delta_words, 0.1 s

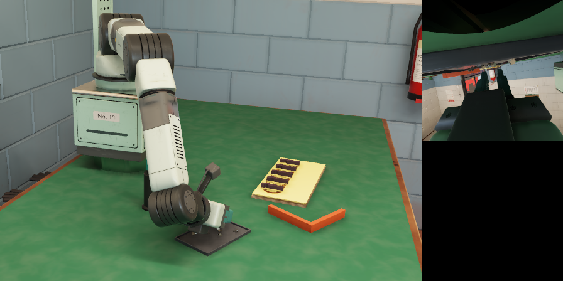R 45 520 1075, 45 44 78, -87 0 50, 22. Camera 552, 1 31 95, 100 -4 0

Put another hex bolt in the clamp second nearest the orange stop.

R near 1 tipaway 1 tipright 1 open 4
